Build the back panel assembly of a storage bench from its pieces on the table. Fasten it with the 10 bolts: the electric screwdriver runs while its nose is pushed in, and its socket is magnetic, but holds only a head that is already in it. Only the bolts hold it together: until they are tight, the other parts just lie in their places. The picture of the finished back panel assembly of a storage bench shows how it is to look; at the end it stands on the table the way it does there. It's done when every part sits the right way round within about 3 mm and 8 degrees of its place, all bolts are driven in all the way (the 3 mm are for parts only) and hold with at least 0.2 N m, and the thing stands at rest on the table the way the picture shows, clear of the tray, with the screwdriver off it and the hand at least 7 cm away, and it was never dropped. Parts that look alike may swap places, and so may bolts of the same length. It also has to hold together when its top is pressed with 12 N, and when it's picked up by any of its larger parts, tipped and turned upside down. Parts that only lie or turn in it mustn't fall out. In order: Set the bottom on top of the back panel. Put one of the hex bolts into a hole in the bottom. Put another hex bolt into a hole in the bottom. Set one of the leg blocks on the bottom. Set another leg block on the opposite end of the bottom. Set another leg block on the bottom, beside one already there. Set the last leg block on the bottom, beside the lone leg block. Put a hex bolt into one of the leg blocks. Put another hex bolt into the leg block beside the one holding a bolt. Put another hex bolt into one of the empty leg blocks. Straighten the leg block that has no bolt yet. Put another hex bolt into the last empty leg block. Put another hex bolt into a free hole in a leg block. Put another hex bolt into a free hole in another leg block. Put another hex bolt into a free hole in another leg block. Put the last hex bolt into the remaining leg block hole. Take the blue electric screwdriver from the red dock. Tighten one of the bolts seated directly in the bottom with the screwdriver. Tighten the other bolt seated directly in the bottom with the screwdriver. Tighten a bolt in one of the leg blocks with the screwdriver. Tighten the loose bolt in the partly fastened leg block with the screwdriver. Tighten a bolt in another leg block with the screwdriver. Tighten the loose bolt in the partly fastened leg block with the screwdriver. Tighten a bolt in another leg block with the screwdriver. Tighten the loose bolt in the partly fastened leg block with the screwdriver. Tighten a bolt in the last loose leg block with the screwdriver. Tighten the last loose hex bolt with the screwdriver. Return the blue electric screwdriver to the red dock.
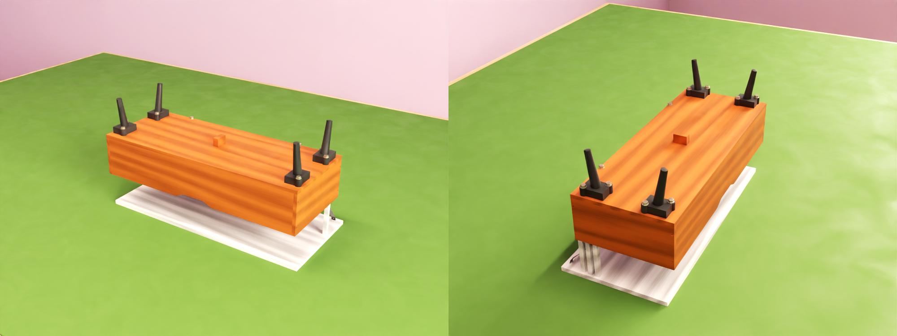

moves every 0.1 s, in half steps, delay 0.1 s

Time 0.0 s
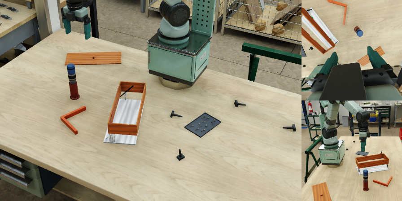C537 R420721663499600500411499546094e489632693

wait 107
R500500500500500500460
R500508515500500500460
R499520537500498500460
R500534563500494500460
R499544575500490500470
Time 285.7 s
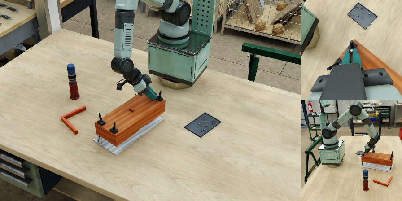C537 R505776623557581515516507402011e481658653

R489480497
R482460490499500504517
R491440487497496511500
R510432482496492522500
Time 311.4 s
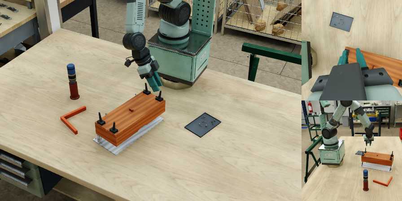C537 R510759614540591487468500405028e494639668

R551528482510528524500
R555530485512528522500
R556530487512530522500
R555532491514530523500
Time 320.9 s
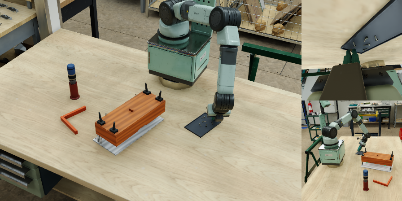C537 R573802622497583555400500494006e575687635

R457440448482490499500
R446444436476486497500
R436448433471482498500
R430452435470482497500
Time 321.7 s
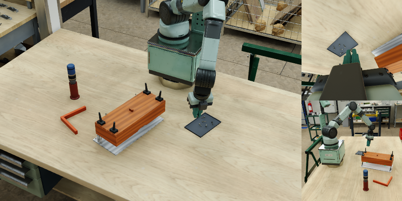C537 R547780597494598519404500473006e561664640

R419466444471482491500e432464503
R414466447470482489500
R414466453470482489500
R414466460472484488500
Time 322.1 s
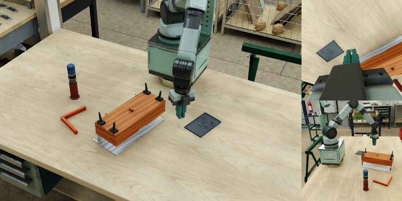C537 R529772585500600497408499460006e546655641

R411466461472482488500
R405468461471482485500
R409472469472482483500
R407472474472482483500e376498525
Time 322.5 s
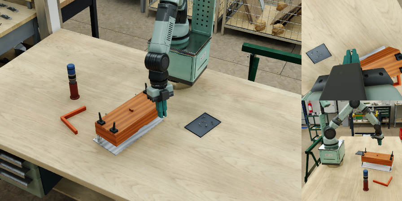C537 R510765577512597477414498449006e523650644

R408474479474482482500
R405476482475482480500
R402480485475484480500
R403482490475484480500
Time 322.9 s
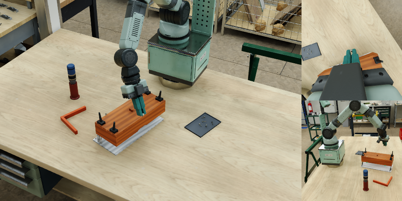C537 R489760573528588462421498438006e496651650

R402488494475482480500
R406494499477482479500e408560521
R405506503479484479500
R413526505483486480500
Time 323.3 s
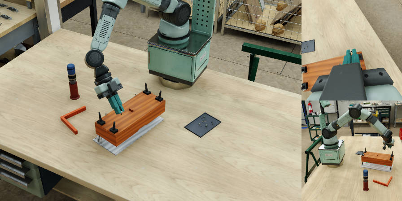C537 R468758572546575452430498429006e474661656

R434544505488490486500
R468558497492494491500
R495562490
R510548488
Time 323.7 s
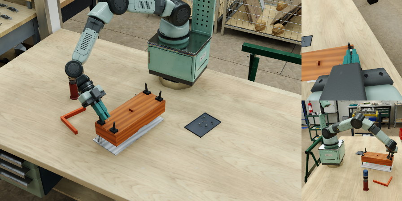C537 R457768572556566450435498424006e461679657

R511532491
R508514494500500500500
hold
hold
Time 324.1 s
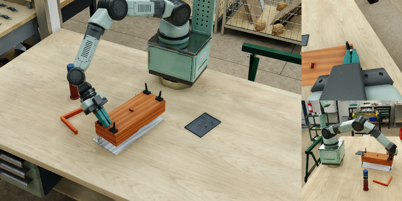C537 R459773571556566450435498424006e460685655

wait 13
R500504500
R500510500
R502510501
R502506501
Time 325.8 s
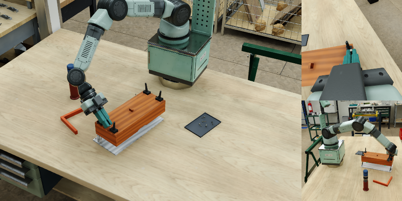C537 R459774571556566450435498424006e460685654

hold
R500504500
hold
R500506500
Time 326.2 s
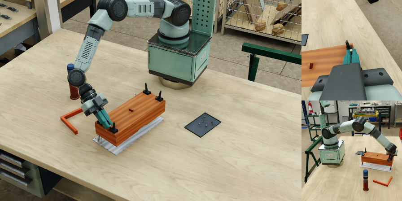C537 R459775571556566450435498424006e460686654

hold
hold
hold
hold
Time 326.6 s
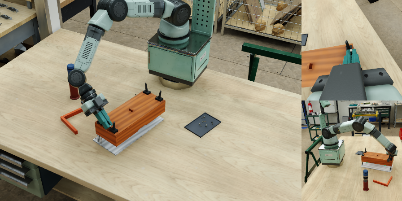C537 R459775571556567450435498424006e460686654

hold
hold
hold
hold
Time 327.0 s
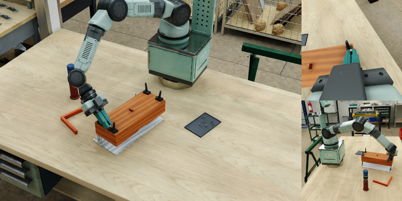C537 R459775571556567450435498424006e460686654

hold
R501502504
R500500506
R497498503
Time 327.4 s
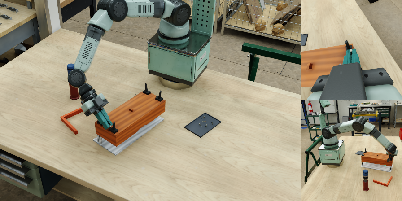C537 R459775571556567450435498424006e460686654

R496498499
R497500497
R499500496
R502500494
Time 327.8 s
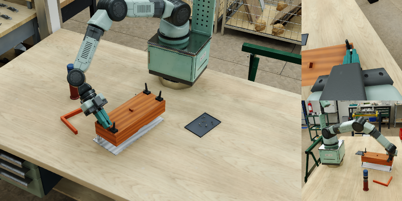C537 R459775571556566450435498424006e460686655

R503502497
R504502499
R504500501
R504500501
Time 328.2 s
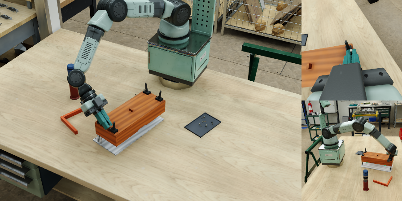C537 R459775570556566450435498424006e460686654

hold
R501500502
hold
R499500504
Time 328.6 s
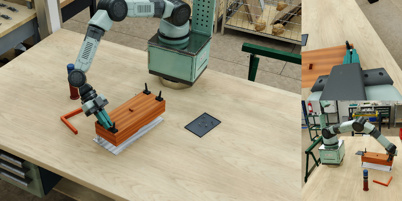C537 R460775571556566450435498424006e460686654

R498500501
hold
R498500499
R498500499
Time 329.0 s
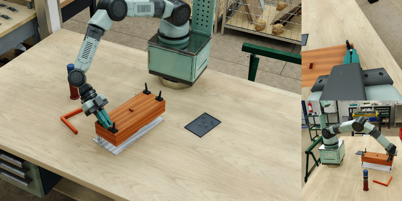C537 R459775571556566450435498424006e460686655

R499500498
hold
R502502499
hold
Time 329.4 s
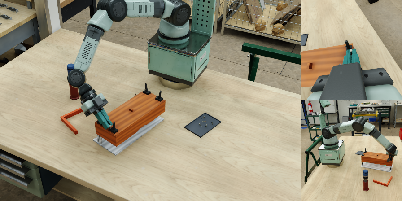C537 R459775571556566450435498424006e460686654

R502500501
hold
hold
hold
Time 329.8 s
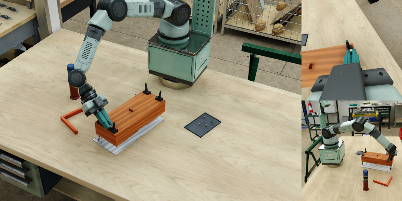C537 R459775571556566450435498424006e460686654

hold
hold
hold
hold
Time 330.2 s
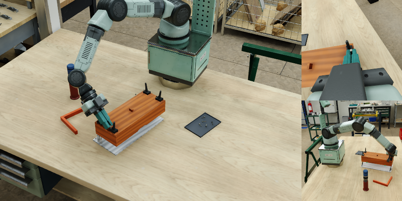C537 R459775571556566450435498424006e460686654

hold
hold
hold
R500502500
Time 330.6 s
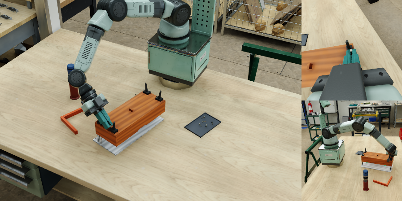C537 R459775571556566450435498424006e460686654

hold
hold
R500504500
hold
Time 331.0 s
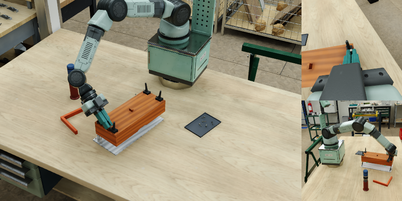C537 R459776571556566450435498424006e460686654

hold
hold
hold
hold
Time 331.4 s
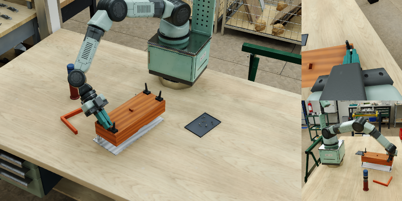C537 R459776571556566450435498424006e460686654

hold
hold
R502502499
hold
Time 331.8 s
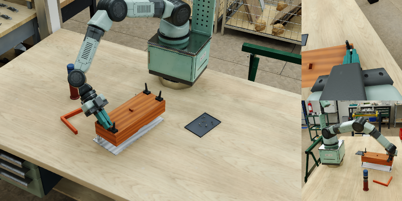C537 R459776571556566450435498424006e460686654

R504502501
R501502504
R499502504
R497502503
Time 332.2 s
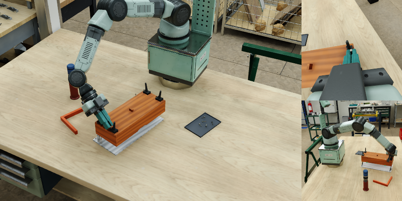C537 R460776571556566450435498424006e460686655

R498502501
R496502501
R496502499
R499502498
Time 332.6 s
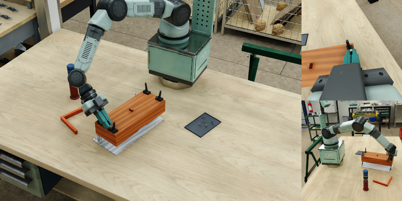C537 R459776571556566450435498424006e460686655

R501502496
R501502496
hold
R502500499
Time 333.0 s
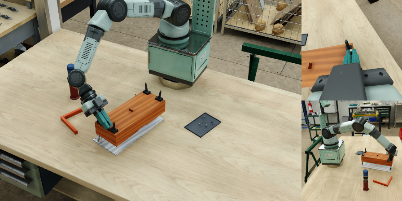C537 R459776571556566450435498424006e460686654

hold
R502500501
R501500502
R501500504
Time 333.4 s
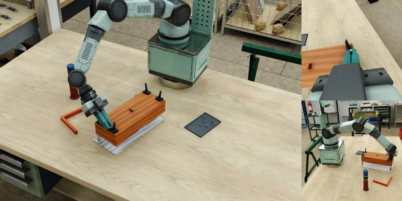C537 R459776571556566450435498424006e460686654

hold
R498500501
hold
R498500499
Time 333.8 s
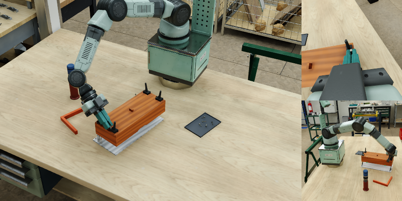C537 R459776571556566450435498424006e460686655

hold
R499500498
hold
R501500498
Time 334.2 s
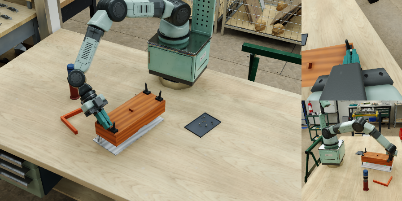C537 R459776571556566450435498424006e460686654

hold
R502500499
R502500501
hold
